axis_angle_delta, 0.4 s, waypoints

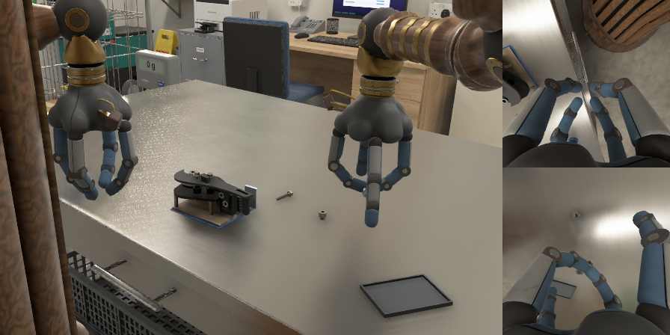R 511 -451 83, -3 1 -100, 3 -100 -1, 0, tips 0 -8 162, 116 0 177, 0 8 162, -116 0 177. L 404 15 108, 0 0 -100, -100 3 0, 29, tips 0 24 179, 24 0 179, 0 -24 179, -23 1 179. Base. Camera -404 -375 488, 92 14 -37, 15 -99 1

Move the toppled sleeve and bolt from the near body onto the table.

right position: -1.1 -1.3 -1.7; rotation: -0.06 -0.03 -1.00 17.1; thumb: 0.0 1.2 -0.9; index: 0.0 0.0 0.0; middle: 0.0 -2.1 -2.0; ring: 0.0 0.0 0.0
left position: 0.0 0.0 0.0; gripper: 2.8; thumb: 0.0 0.0 0.0; index: 0.0 0.0 0.0; middle: 0.0 0.0 0.0; ring: 0.0 0.0 0.0
